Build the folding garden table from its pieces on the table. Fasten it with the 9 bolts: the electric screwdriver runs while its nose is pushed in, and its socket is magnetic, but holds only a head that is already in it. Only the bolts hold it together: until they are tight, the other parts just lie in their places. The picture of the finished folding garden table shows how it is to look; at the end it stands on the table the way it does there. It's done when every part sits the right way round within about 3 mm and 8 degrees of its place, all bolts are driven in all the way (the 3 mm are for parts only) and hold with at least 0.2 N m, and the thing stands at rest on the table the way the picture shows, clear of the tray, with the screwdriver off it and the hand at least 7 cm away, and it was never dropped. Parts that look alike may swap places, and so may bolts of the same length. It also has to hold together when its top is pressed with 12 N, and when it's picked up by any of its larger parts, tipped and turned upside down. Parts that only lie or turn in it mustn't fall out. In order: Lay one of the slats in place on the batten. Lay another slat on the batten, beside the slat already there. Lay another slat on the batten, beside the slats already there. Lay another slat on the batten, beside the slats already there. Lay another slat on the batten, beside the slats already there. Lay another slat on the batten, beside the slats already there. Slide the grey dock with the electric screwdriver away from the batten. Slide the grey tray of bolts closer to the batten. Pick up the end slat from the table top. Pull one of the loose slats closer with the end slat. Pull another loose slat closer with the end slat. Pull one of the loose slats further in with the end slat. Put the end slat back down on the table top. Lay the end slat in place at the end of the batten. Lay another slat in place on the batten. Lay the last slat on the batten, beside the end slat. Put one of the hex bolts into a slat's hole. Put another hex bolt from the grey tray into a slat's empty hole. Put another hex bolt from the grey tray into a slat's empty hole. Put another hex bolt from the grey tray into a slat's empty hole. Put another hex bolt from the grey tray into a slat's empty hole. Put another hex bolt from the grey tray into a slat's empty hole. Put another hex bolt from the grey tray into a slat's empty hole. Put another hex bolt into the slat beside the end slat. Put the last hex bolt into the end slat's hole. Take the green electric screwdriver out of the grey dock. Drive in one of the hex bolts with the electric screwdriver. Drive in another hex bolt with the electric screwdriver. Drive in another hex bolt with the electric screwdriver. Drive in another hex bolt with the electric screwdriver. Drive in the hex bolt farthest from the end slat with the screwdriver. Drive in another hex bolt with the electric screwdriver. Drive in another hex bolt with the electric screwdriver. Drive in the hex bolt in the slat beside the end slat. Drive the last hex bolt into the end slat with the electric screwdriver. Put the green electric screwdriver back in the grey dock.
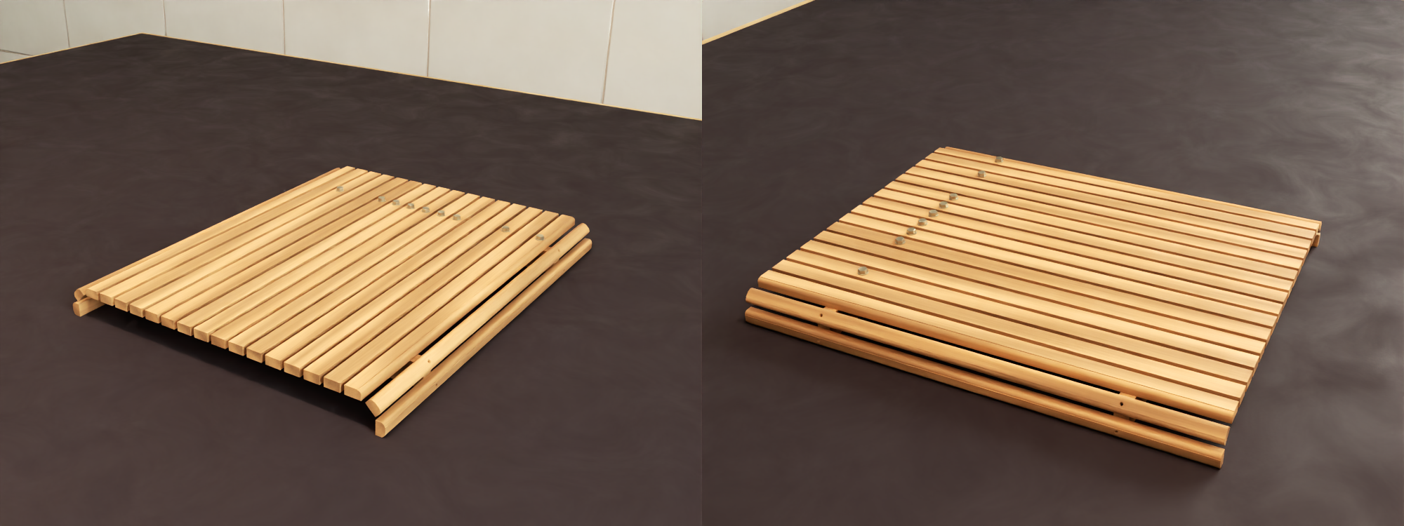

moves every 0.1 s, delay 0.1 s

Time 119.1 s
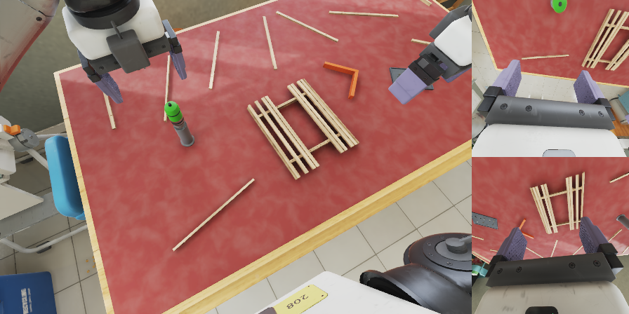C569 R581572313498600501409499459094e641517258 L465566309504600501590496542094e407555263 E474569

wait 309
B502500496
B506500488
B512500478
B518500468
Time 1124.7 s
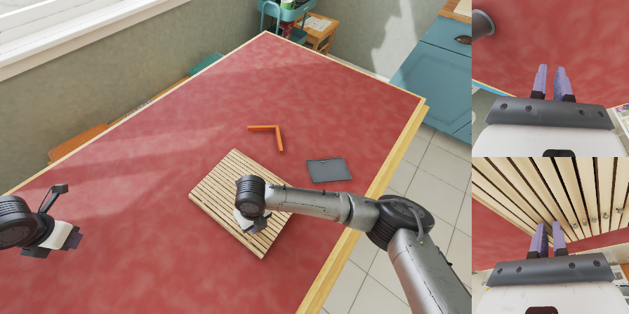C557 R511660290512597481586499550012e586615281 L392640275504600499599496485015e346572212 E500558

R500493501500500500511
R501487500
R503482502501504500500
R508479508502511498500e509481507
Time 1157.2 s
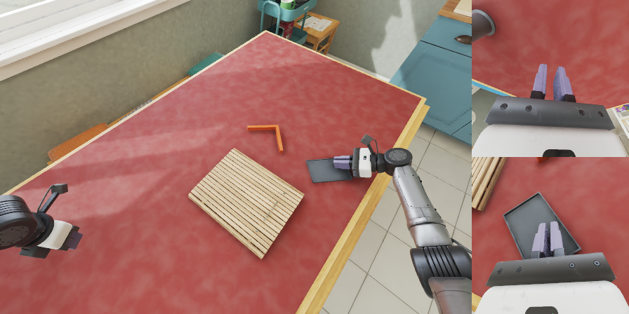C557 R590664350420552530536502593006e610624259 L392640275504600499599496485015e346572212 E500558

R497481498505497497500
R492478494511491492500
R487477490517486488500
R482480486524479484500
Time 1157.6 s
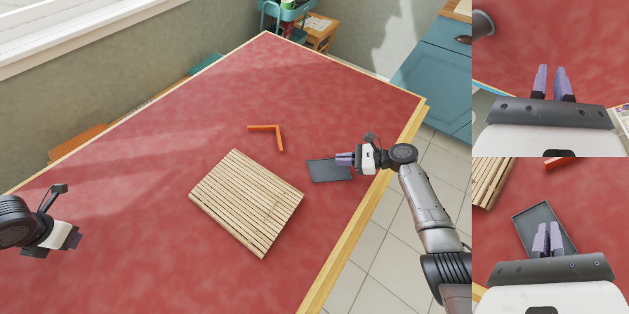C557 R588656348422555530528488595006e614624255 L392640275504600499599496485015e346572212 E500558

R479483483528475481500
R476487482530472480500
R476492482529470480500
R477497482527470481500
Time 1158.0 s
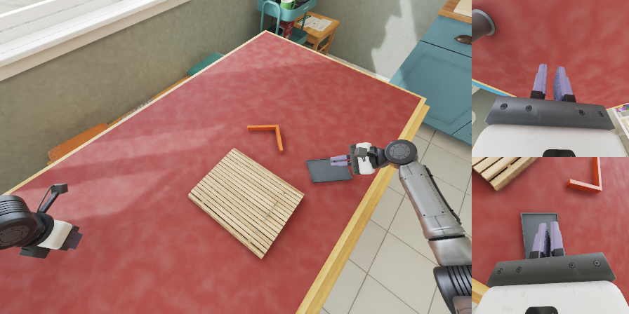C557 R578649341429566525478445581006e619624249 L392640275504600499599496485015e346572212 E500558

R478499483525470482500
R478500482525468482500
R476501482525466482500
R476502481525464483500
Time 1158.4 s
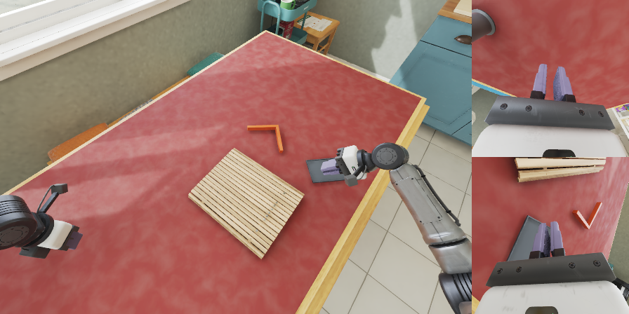C557 R570648334436574521438434543006e620623247 L392640275504600499599496485015e346572212 E500558

R475501482524463484500
R476500482522463484500
R477500483520463485500
R477500482519461486500
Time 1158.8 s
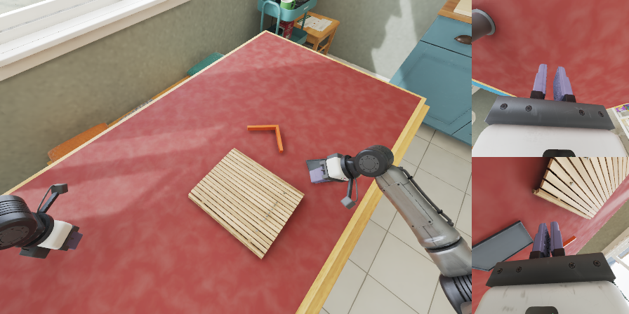C557 R559648327445582516417447481006e621622248 L392640275504600499599496485015e346572212 E500558

R475501481518459486500
R474500480518458486500
R475500481517457487500
R476500481515456488500
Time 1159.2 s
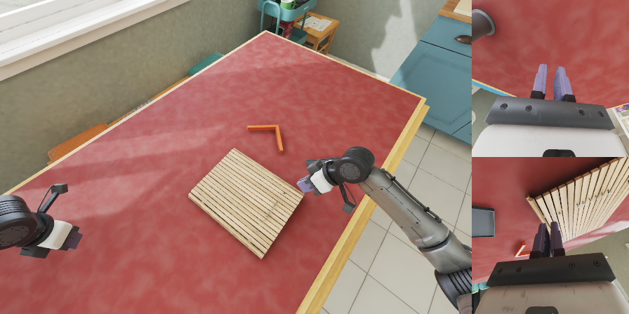C557 R547648318456590507444479420006e619621253 L392640275503600499599496485015e346572212 E500558

R476500481513456489500
R476500481511457490500
R477501482510458491500
R476501482509457491500
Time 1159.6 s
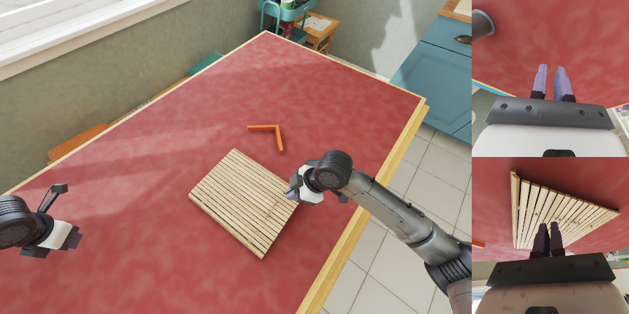C557 R538648311467594500494498400006e616619257 L392640275503600499599496485015e346572212 E500558

R475501482508455492500
R475501481506453493500
R476501481505453493500
R476500481504455494500
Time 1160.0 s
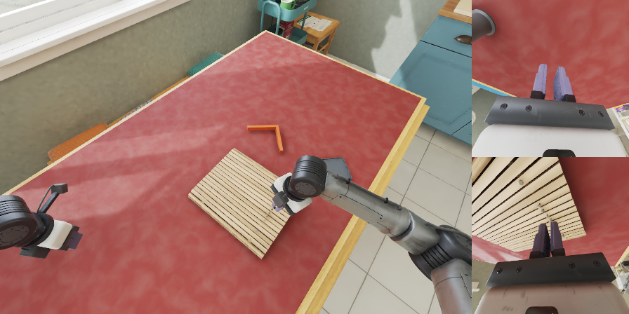C557 R527649301482598492564506424006e607617267 L392640275503600499599496485015e346572212 E500558

R477500482502456495500
R477501481500455495500
R477502482499454496500
R476504482497453497500
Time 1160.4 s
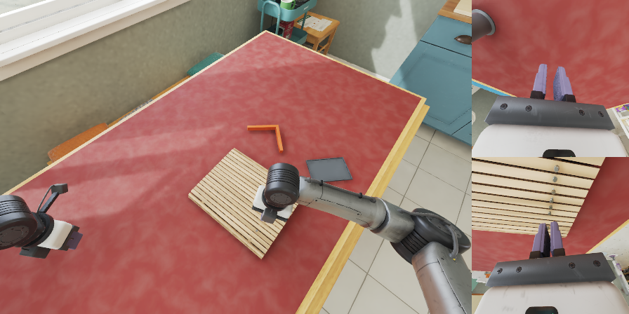C557 R518649294495599487596501471006e600616274 L392640275503600499599496485015e346572212 E500558

R477506482496454498500e473488521
R479509483495459498500e475484520
R483512487496466499500
R488514491496476499500
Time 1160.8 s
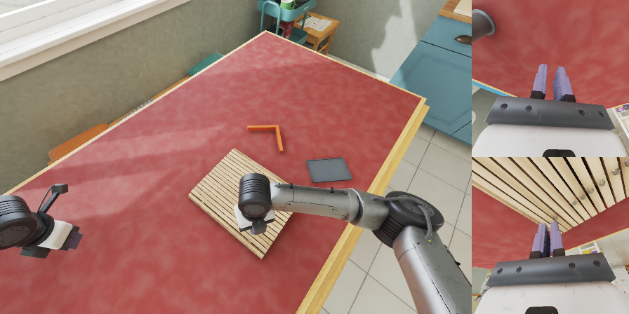C557 R509652287509598482594498533006e588612282 L392640275503600499599496485015e346572212 E500558

R493514494497486500500
R497511497499494500500
R500508499500498500500
R500504500
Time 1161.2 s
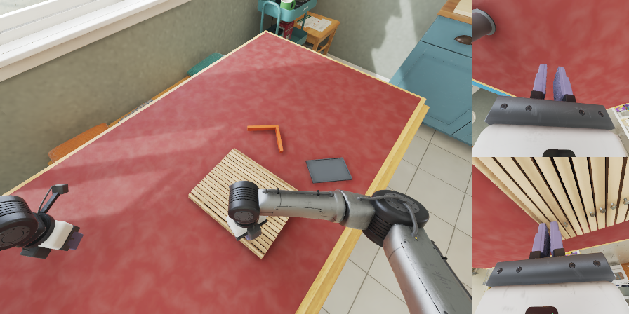C557 R507658285512597481587499550006e583613283 L392640275504600499599496485015e346572212 E500558

hold
hold
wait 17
R500501499
R500502499
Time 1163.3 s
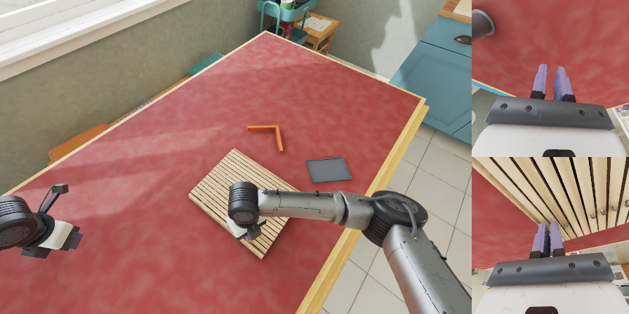C557 R507659285512597481586499550006e583613283 L392640275504600499599496485015e346572212 E500558

R500503499
R500503500
R500503500
R500503500
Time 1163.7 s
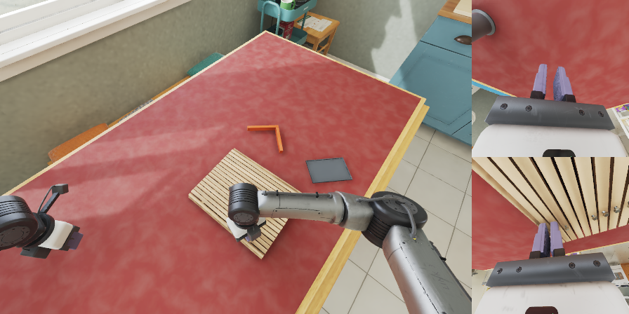C557 R507660284512597481586499550006e583614283 L392640275504600499599496485015e346572212 E500558

R500503500
hold
hold
hold
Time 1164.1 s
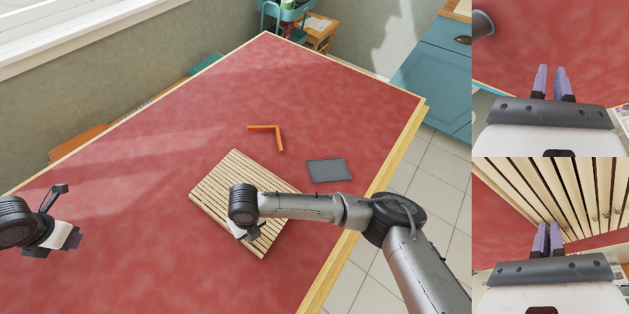C557 R507661284513597481586499550006e583614283 L392640275504600499599496485015e346572212 E500558

hold
hold
hold
hold
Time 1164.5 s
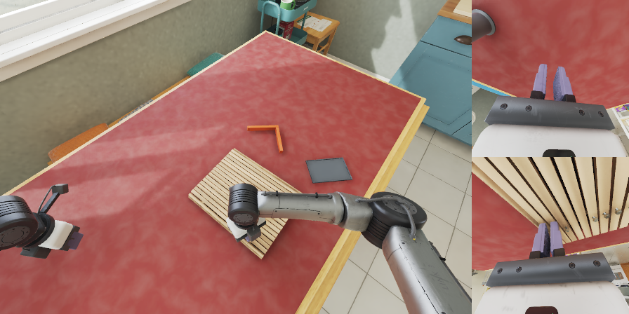C557 R507660284513597481586499550006e583614283 L392640275504600499599496485015e346572212 E500558

hold
R500502500
hold
hold
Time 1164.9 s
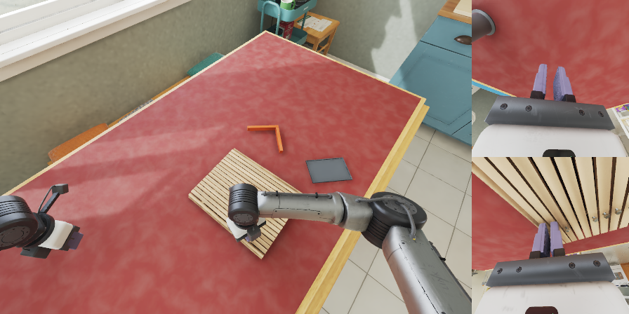C557 R507660284513597481586499550006e583614283 L392640275504600499599496485015e346572212 E500558

R500503500
hold
hold
hold
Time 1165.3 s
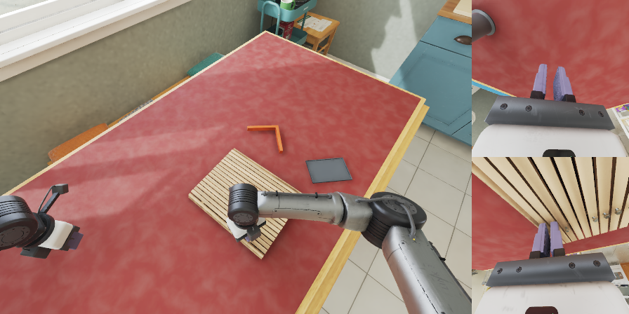C557 R507661284513597481586499550006e583614283 L392640275504600499599496485015e346572212 E500558

hold
hold
hold
R500502500
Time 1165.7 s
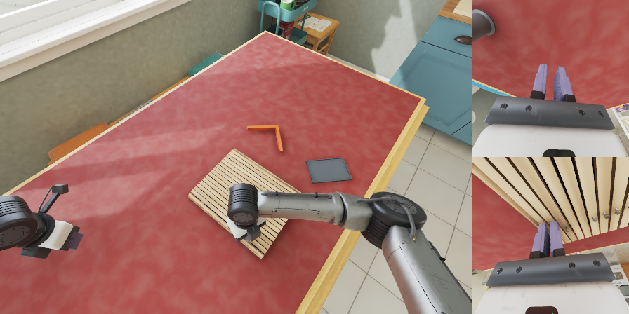C557 R507661284513597481586499550006e583614283 L392640275504600499599496485015e346572212 E500558

R501500500
R501499500
R500498500
hold
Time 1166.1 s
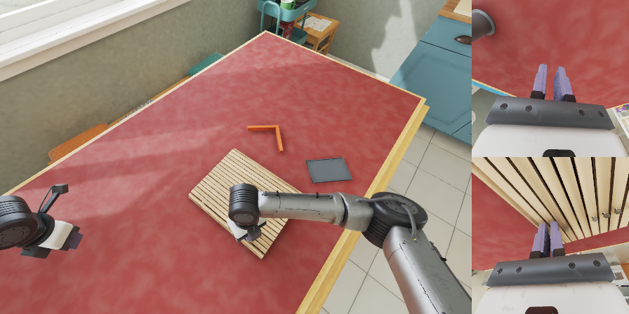C557 R507660284512597481586499550006e583614283 L392640275504600499599496485015e346572212 E500558

R500500500
hold
R500503500
R500503500
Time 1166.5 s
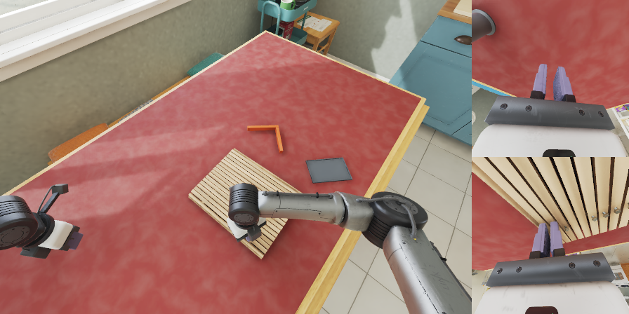C557 R507660284512597481586499550006e583614283 L392640275504600499599496485015e346572212 E500558

hold
R500501500
hold
hold
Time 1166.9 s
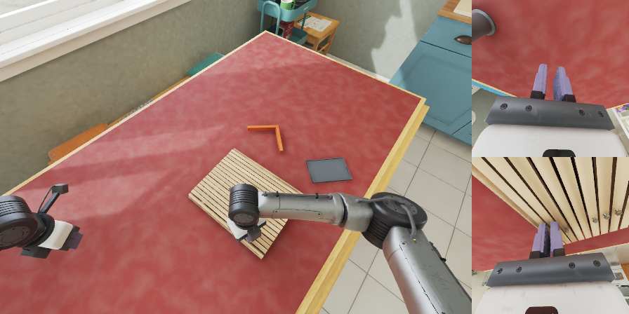C557 R507661284512597481586499550006e583614283 L392640275504600499599496485015e346572212 E500558

hold
hold
R500500500500500500515
R500500500500500500506
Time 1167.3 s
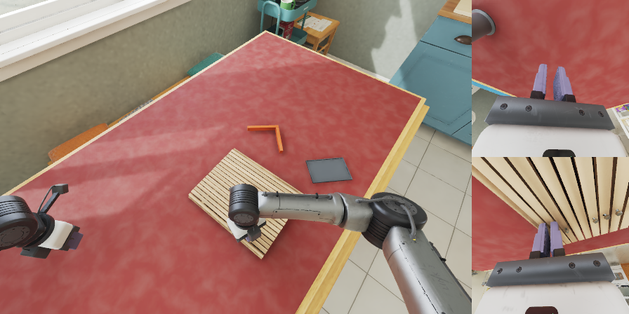C557 R507661284512597481586499550006e583614283 L392640275504600499599496485015e346572212 E500558

hold
hold
hold
hold
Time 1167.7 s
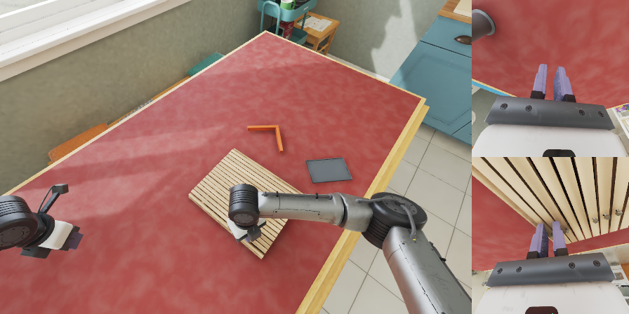C557 R507661284512597481586499550012e583614283 L392640275504600499599496485015e346572212 E500558

hold
hold
hold
hold
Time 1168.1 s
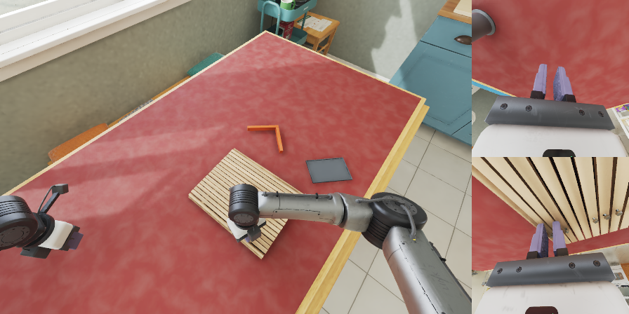C557 R507661284512597481586499550012e583614283 L392640275504600499599496485015e346572212 E500558

hold
hold
hold
hold
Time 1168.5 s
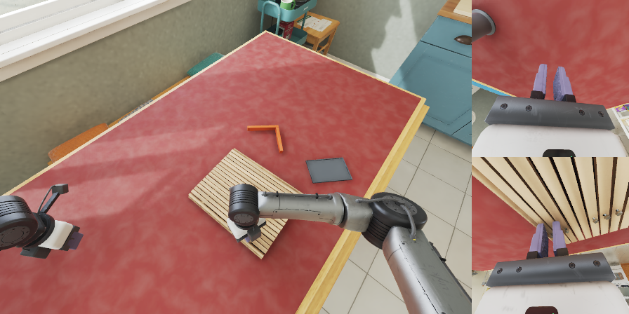C557 R507661284512597481586499550012e583614283 L392640275504600499599496485015e346572212 E500558

hold
hold
hold
hold
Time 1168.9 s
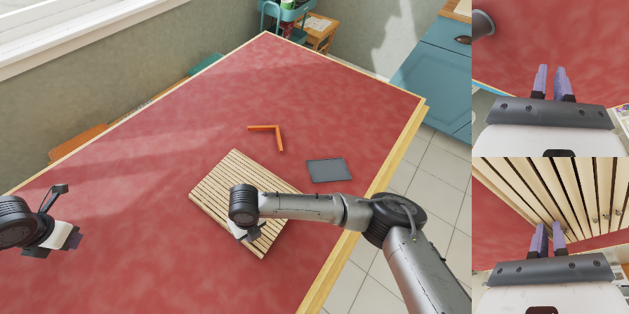C557 R507661284512597481586499550012e583614283 L392640275504600499599496485015e346572212 E500558

hold
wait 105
L499500500500500500540
R500498500 L497496501500497500540
R500496500 L493490502500493500540
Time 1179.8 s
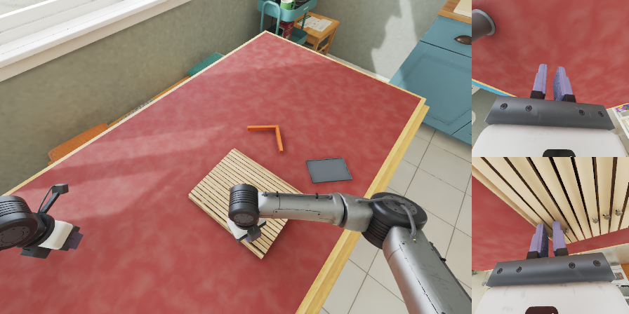C557 R507661284512597481586499550012e583614283 L392640275504600499599496485015e346572212 E500558

R500491500 L486480504500486500540
R500487499 L478471506500479500540
R499483500 L472463506500473500536
R500482500 L468459506500469500500
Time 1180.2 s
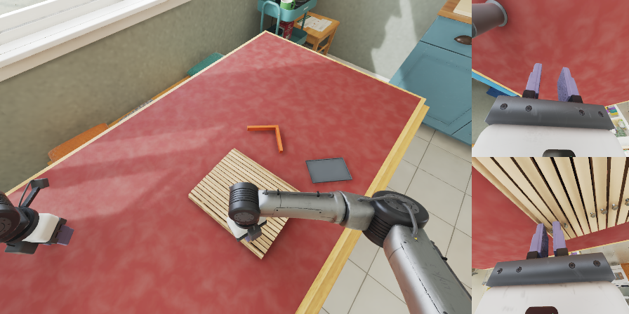C557 R507658284512597481586499550012e583613283 L387633277504600500600496504035e345570208 E500558

R500484500e501489506 L462459508500467500500
R500489500 L458460510500466500500
R500495501e500492504 L459465509500468500500
L463472508500473500500
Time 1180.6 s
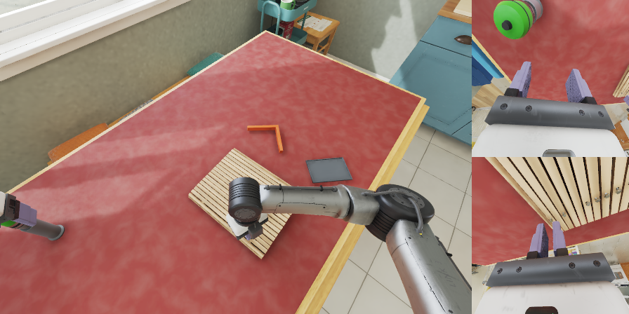C557 R507651284512597481586499550012e583609285 L371615280504600502587496549062e345566203 E500558

L472481506500481500500
L482489504500487500500
L491495502
L497499501500498501500
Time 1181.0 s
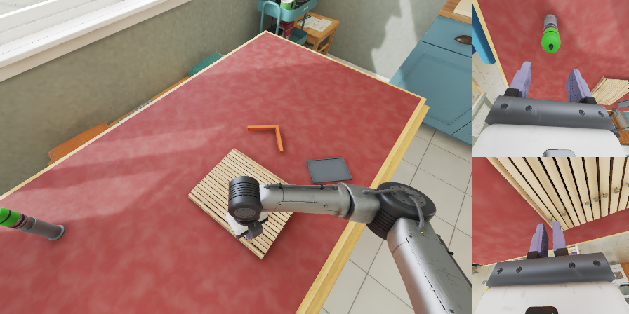C557 R507651284512597481586499550012e584608286 L359606283504600503568496573062e346566202 E500558

hold
hold
hold
hold
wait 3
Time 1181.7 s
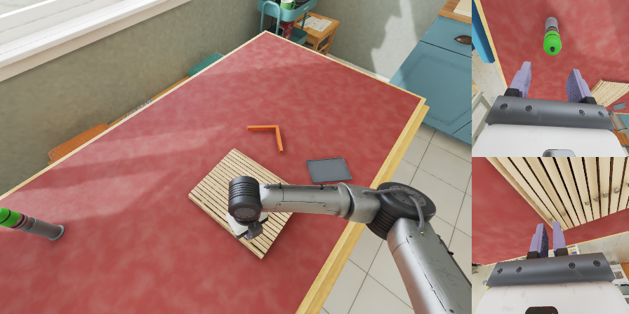C557 R507651284512597481586499550012e583608286 L358606283503600503566496575062e345566202 E500558

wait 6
L499503501
L498507502
L495514505
L492520507
L492525507
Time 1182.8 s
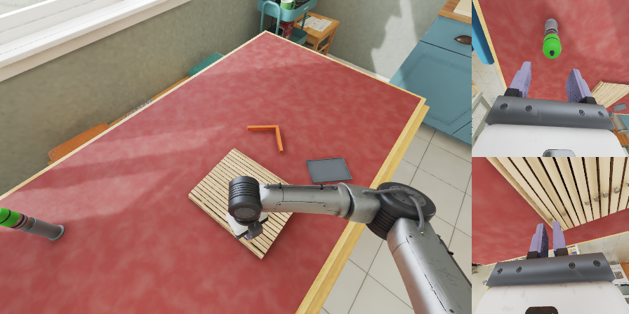C557 R507651284512597481586499550012e583608286 L357609284503600503566496575062e345566203 E500558

L494527505500500500486
L497528503
L499528501
L500525500
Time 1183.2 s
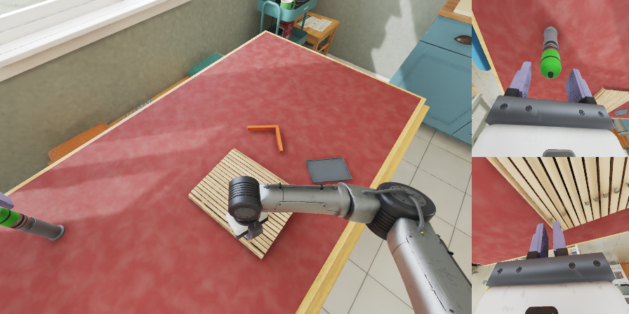C557 R507651284512597481586499550012e583608286 L355620286503600502566496575062e345567205 E500558

L500520500
L500513500
L500507500
L500503500
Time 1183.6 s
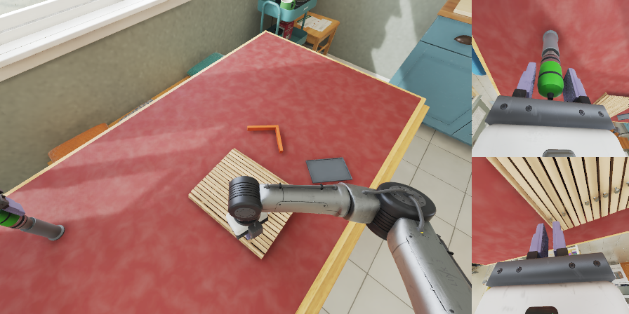C557 R507651284512597481586499550012e583608286 L355629286503600502566496575048e345568206 E500558

hold
L500500500500500500460
L500500500500500500460
L500500500500500500460
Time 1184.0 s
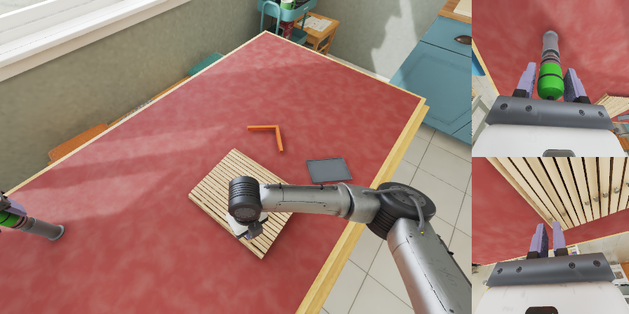C557 R507651284512597481586499550012e583608286 L355630286503600503566496575048e345568207 E500558

L500500500500500500460
L500500500500500500490
L500500500500500500490
L500500500500500500490
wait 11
L500499500
L500498500
L500494500
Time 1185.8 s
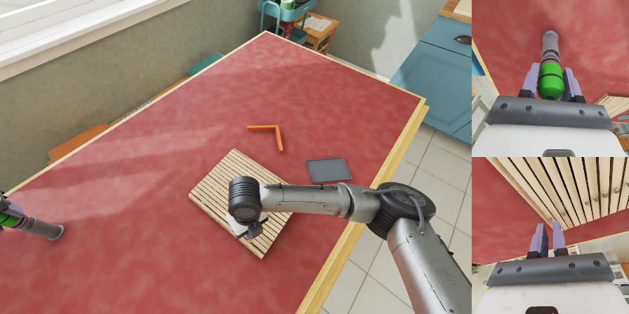C557 R507651284512597481586499550012e583608286 L355630286503600503566496575037e345568207 E500558

L500487500
L499480500
L499471501
L499464500
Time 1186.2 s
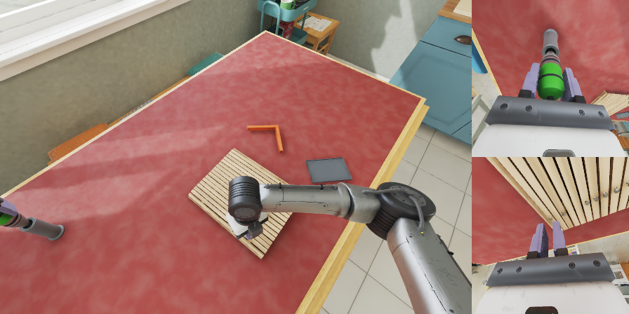C557 R507651284512597481586499550012e583608286 L355624286503600502566496575037e345568206 E500558

L500459501
L500457501
L500458501
L499462500
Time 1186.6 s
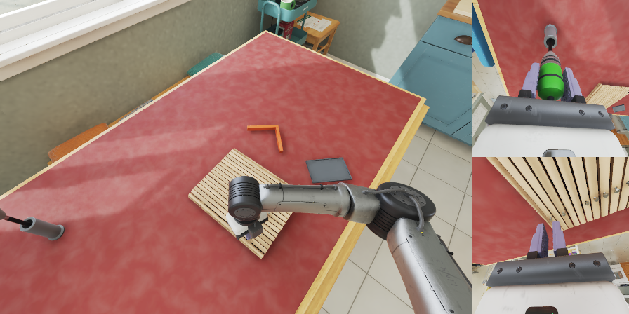C557 R507651284512597481586499550012e583608286 L355607286503600503566496575037e345566205 E500558

L499471500
L500481500
L500491500
hold
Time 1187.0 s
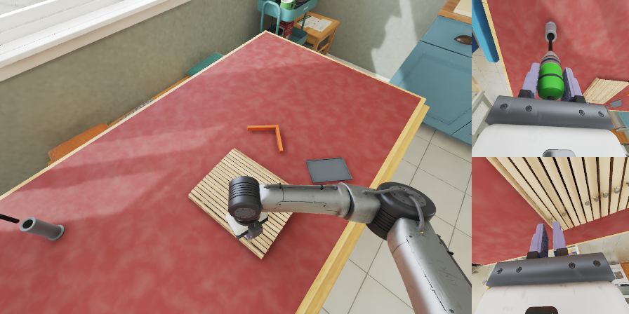C557 R507651284512597481586499550012e583608286 L355596286503600503566496575037e345566207 E500558

hold
L500499501
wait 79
R500499500501500501540 L501499500
R502498501502499503540 L506498502500502500500
